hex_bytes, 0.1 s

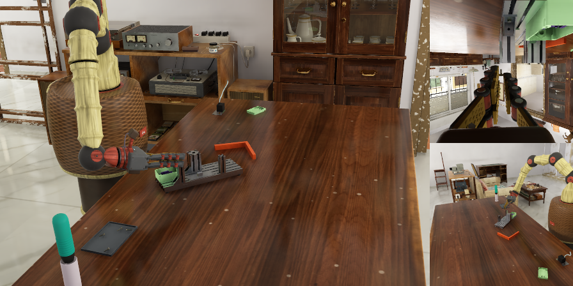R -149 692 1507, 86 27 44, -46 2 89, 6. Base. Camera 809, -2 39 92, 100 4 0

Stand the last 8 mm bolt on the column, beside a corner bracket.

8087FE803800800800F26800800800
